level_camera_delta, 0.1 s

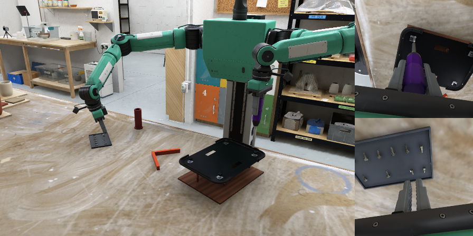R -365 609 1320, 24 97 9, -36 0 93, 9. L 301 379 1001, 0 100 0, -66 0 -75, 29. Base. Camera 650, 0 38 92, 100 -1 0

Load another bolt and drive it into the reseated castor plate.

R500500500500500500501 L500497500500500500490 B500500500
